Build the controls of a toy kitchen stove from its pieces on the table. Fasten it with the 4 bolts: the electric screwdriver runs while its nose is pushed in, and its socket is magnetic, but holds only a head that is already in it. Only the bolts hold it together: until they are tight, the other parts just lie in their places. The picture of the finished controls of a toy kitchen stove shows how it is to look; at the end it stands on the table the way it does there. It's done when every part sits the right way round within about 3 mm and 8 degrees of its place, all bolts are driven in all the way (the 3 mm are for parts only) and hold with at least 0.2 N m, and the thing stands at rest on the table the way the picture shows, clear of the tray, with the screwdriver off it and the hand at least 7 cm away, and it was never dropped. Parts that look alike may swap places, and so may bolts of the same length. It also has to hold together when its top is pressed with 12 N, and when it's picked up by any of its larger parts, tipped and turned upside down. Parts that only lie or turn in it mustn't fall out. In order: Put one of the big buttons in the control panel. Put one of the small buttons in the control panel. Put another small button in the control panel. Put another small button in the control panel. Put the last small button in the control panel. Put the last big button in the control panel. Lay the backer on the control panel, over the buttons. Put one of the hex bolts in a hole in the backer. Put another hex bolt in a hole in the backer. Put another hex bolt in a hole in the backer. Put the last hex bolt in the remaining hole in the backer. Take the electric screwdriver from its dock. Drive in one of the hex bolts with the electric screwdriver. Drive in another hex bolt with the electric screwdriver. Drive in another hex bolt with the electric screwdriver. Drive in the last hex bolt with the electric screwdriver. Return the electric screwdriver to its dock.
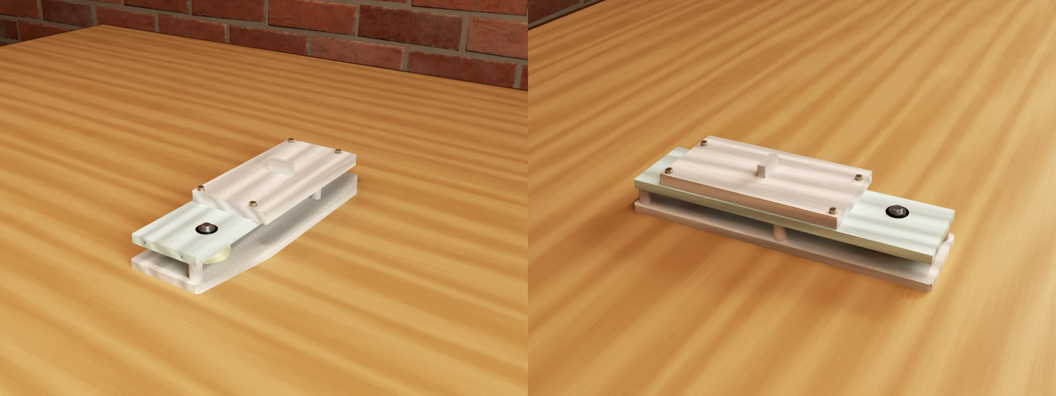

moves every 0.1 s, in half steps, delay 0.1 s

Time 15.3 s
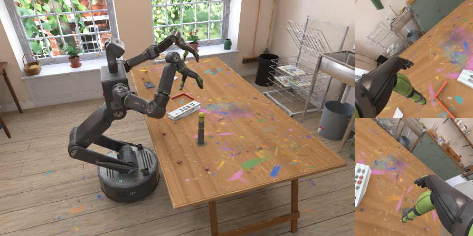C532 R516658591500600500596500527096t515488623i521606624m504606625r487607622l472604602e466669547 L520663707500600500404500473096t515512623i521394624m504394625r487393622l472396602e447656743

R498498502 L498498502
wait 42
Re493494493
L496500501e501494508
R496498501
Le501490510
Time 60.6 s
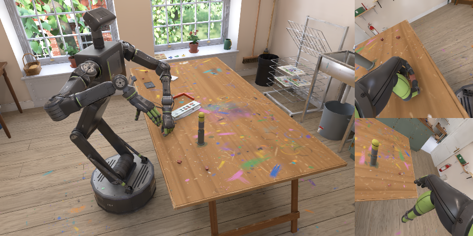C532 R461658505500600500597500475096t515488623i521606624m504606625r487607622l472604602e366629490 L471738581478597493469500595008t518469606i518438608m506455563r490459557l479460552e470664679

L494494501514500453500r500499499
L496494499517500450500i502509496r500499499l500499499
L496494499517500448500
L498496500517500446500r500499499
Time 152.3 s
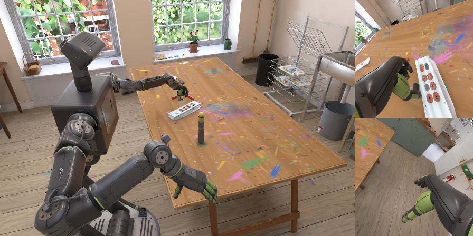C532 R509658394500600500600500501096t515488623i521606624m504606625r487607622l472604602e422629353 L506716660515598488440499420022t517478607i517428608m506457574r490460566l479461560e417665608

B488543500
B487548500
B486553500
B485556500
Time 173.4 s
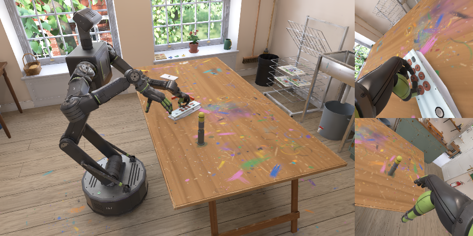C532 R472658527500600500600500501096t515488623i521606624m504606625r487607622l472604602e385629487 L506727651495600505423500436011t516472607i518436608m507456569r490459561l479460555e424682675

L500498502
hold
hold
hold
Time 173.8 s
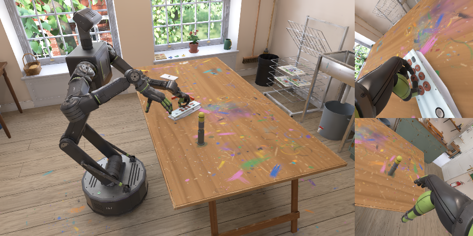C532 R472658527500600500600500501096t515488623i521606624m504606625r487607622l472604602e385629487 L507727651495600505423499436011t517471607i518436609m507456569r490459561l479460555e424682675

L498498502496500499500
L499502504486502498500
L499506506482502498500
L497504506
L498500502496500499500
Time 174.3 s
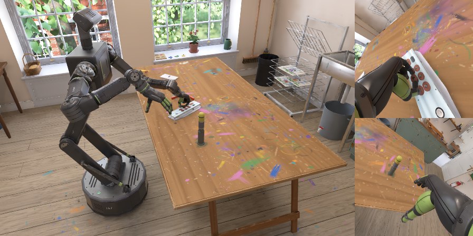C532 R472658527500600500600500501096t515488623i521606624m504606625r487607622l472604602e385629487 L507728651496600497422495437011t517471607i518436609m507456569r490459561l479460555e423683677

L498502500
hold
L498502502496500497500
L500502502493500493500t499498498
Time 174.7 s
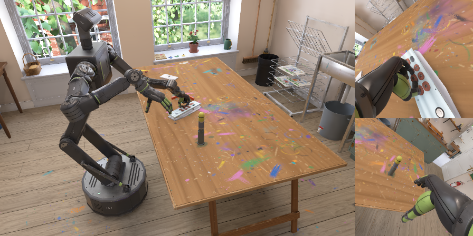C532 R472658527500600500600500501096t515488623i521606624m504606625r487607622l472604602e385629487 L507728651496600496422494437011t517471607i518436609m507456569r490459561l479460555e423684678

L500500502491500491500
L500500502489500491500
L497500504487500488500t501497499i501506498
L495500505487500488500t501497499
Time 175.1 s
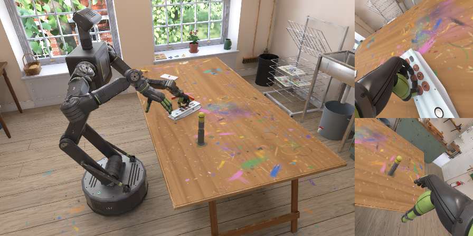C532 R472658527500600500600500501096t515488623i521606624m504606625r487607622l472604602e385629487 L507729650502599489422495438008t516470606i518439607m507456569r490459561l479460555e420686680

L495500505489500491500t501496499i500504499
L497500506491500493500t501495499i501504499m500500499r500499499l500500499
L497500504t501494498i501506498
Lt500494497m500500498r500499499
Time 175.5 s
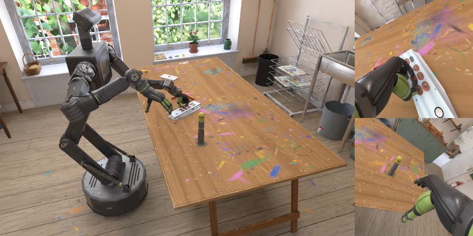C532 R472658527500600500600500501096t515488623i521606624m504606625r487607622l472604602e385629487 L507729650509598482421496438005t518468606i518442607m507456569r490459561l479460555e416689683

Lt500493496i501507497r500500499l500500499
Lm500499498r500500498
Lt500492495i501508496l500499499
Lm500499498r500499498l500499499
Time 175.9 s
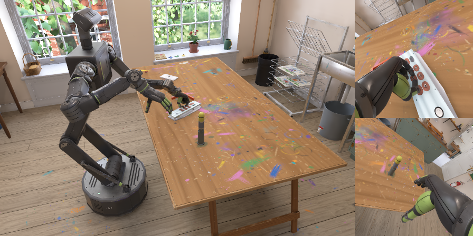C532 R472658527500600500600500501096t515488623i521606624m504606625r487607622l472604602e385629487 L507728651509598481421496438004t518468607i519442607m507456566r490458559l479460554e415689683

Lt500491495i502509496l500499498
Lt500490494i502510495m500500498
Lr500499499
Lt500494497i501506497r500500499
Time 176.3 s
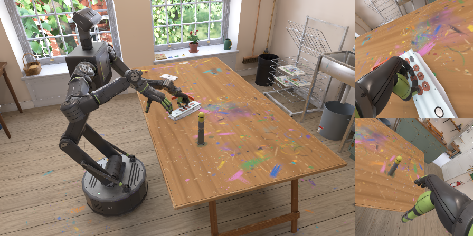C532 R472658527500600500600500501096t515488623i521606624m504606625r487607622l472604602e385629487 L507728651509598481421496438005t518468607i519442607m507455564r490458557l478459552e415689683

Lt500499500i500501500m500500501r500501500l500500501
Lt500502500i500498500r500501501
Lt500505501i499496500r500500501
Lt499510499i498489500m500500502r500500502l500501501
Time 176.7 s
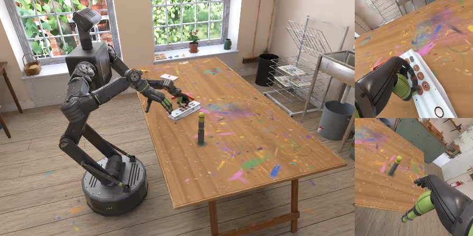C532 R472658527500600500600500501096t515488623i521606624m504606625r487607622l472604602e385629487 L507728651510598481421496438005t518468607i519442607m507455564r490458557l478459552e415689683

Lt499509499m500501505l500501502
Lt499503499m500501507r500503504l501502503
Lr500503504l501502503
Lt500498500m500500504r500501506l500501504
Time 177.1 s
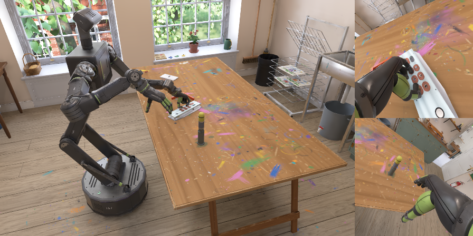C532 R472658527500600500600500501096t515488623i521606624m504606625r487607622l472604602e385629487 L507729651509598481422495438020t517478606i517431607m507456569r490459560l479460555e415689683

L498492502r500499504l500500504
L498490502m500500502
L500488502
L500490500
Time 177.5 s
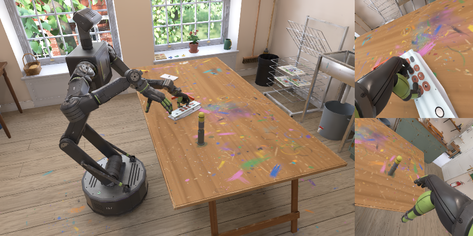C532 R472658527500600500600500501096t515488623i521606624m504606625r487607622l472604602e385629487 L507728651509598481422495438018t517476606i517431607m507456573r490460565l479461559e415689683

hold
hold
L498498502
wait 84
Rm500497500
Ri498500500m500480498r500487501l500497502
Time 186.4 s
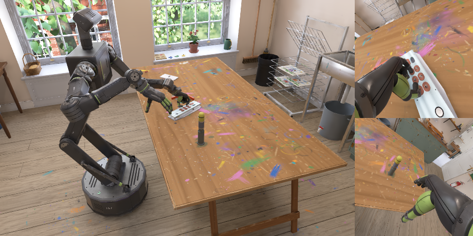C532 R472658527500600500600500501096t515488623i521606624m504606625r487607622l472604602e385629487 L507727651509598481422495438018t517476606i517431607m507456574r490460566l479461560e416689683

Ri496500500m500453483r500460494l502476507
Ri495500500m502445459r502439468l506444494
Rm503462454r503450451l507440465
Ri498500500m502485468r502476457l504463454
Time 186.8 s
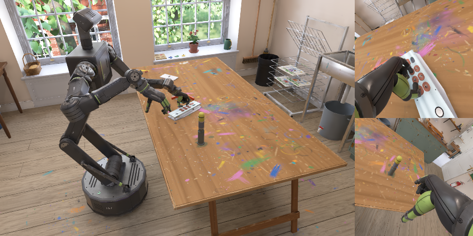C532 R472658527500600500600500501079t515488623i517606624m504558607r487563613l474575609e385629487 L507727651509598481422495438018t517476606i517431607m507456574r490460566l479461560e416689683

Rr501495479l501492468
Rl500501486
Rm500500499r500501495l501501494
hold
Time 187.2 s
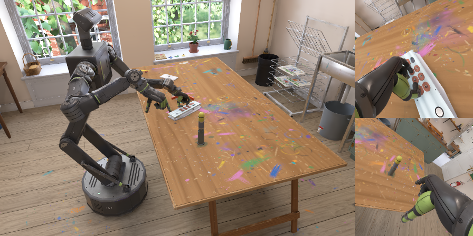C532 R472658527500600500600500501071t515488623i515605624m506543575r490539571l478539563e385629487 L507727651509598481422495438018t517476606i517431607m507456574r490460566l479461560e416689683

hold
hold
Rr500500499 L498496502
L496482503
L495462509502502500500e508490515
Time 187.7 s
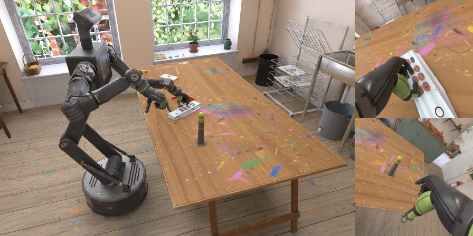C532 R472658527500600500600500501071t515488623i515606624m506543574r490540567l479539559e385629487 L507727651509598481422495438018t517476606i517431607m507456574r490460566l479461560e416689683

L484446528506504503500e511486540
L473440549508508503500
L463448570509510505500
L455460583511510506500
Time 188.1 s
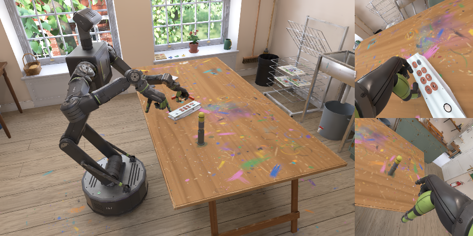C532 R472658527500600500600500501071t515488623i515606624m506543574r490540566l479539559e385629487 L504717656508598484420497441018t517476606i517431607m507456574r490460566l479461560e416687691

L452472590511510506500
L450478590511512506500e463488580
L452478587511512506500
L455478583510510503500
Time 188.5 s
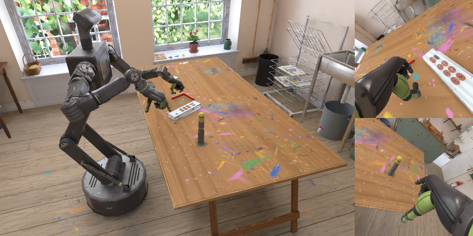C532 R472658527500600500600500501071t515488623i515606624m506543574r490540566l479539559e385629487 L494711675503600492415499447018t517476606i517431607m507456574r490460566l479461560e409686706

L463484568510508503500
L471490551508508503500
L482494528
hold
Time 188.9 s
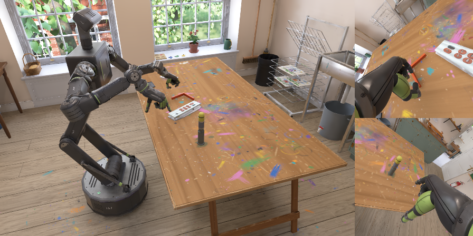C532 R472658527500600500600500501071t515488623i515606624m506543574r490540566l479539559e385629487 L486707689501600499412500453018t517476606i517431607m507456574r490460566l479461560e402682719

L500498502502500500500
hold
hold
hold
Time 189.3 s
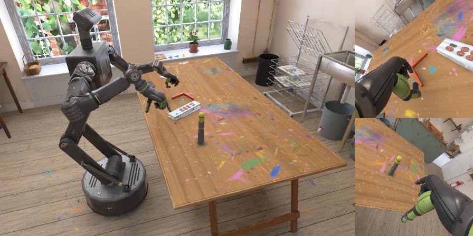C532 R472658527500600500600500501071t515488623i515606624m506543574r490540566l479539559e385629487 L485707691500600500412501453018t517476606i517431607m507456574r490460566l479461560e401682720

B500502501
B499506502
B499512505
B498518507
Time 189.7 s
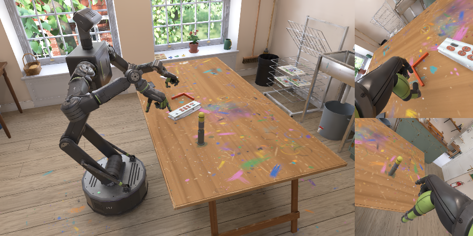C532 R473658528500600500600500501071t515488623i515606624m506543574r490540566l479539559e385629488 L485707692500600501412501453018t517476606i517431607m507456574r490460566l479461560e401682721

L497500508 B498524510
B497529512
B496535515
B495540517
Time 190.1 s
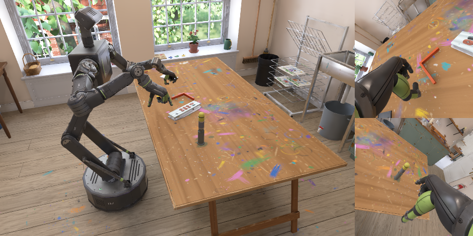C532 R474658543500600500600500504071t515488623i515606624m506543574r490540566l479539559e388630499 L481707708500600501413501450018t517476606i517431607m507456574r490460566l479461560e397682732

B495545519
B495549520
B494554522
B493557524
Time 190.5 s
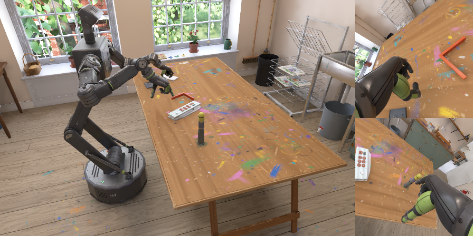C532 R476658570500600500599500510071t515488623i515606624m506543574r490540566l479539559e392629519 L473707734500600501416501445018t517476606i517431607m507456574r490460566l479461560e388682752

B493560525
B493564526
B492567527
B492568529
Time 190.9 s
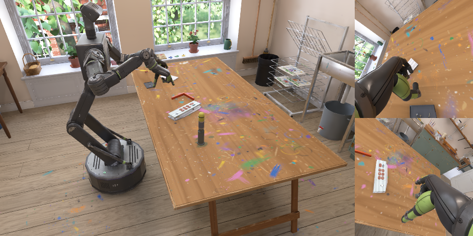C532 R476658605500600500598500518071t515488623i515606624m506543574r490540566l479539559e396629548 L460707769500600501421501439018t517476606i517431607m507456574r490460566l479461560e375682780

B492569529
B491571529
B491571529
B491571530
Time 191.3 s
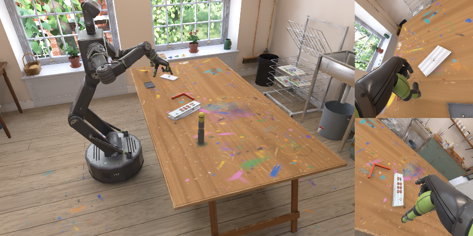C532 R472658646500600500596500526071t515488623i515606624m506543574r490540566l479539559e397629581 L443707807500600501426501432018t517476606i517431607m507456574r490460566l479461560e356682810

B491571530
B492570529
B492568528
B492566528
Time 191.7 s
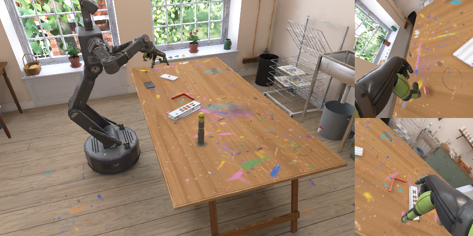C532 R465658686500600500594500535071t515488623i515606624m506543574r490540566l479539559e396629615 L421707844500600500433501426018t517476606i517431607m507456574r490460566l479461560e335682839

B492564527
B493561525
B494557524
B494553522
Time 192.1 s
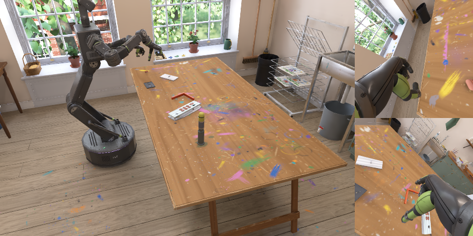C532 R455658721500600500591500542071t515488623i515606624m506543574r490540566l479539559e393629645 L399707876500600500439501421018t517476606i517431607m507456574r490460566l479461560e313682864

B494549520
B495545518
L499496496500500500500 B496540517
B496535515
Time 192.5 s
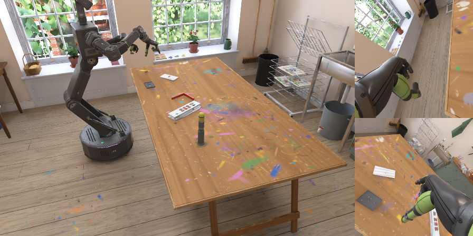C532 R446658747500600500588500547071t515488623i515606624m506543574r490540566l479539559e388629669 L381707898500600500444501417018t517476606i517431607m507456574r490460566l479461560e295682882

L500498498 B497530512
B498524510
B498518508
B498512505
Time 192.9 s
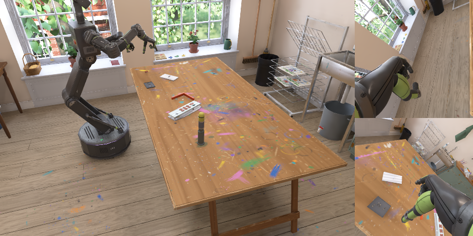C532 R440657763500600500586500550071t515488623i515606624m506543574r490540566l479539559e385629683 L370707911500600500446500416018t517476606i517431607m507456574r490460566l479461560e284682893

B499506502
hold
hold
hold
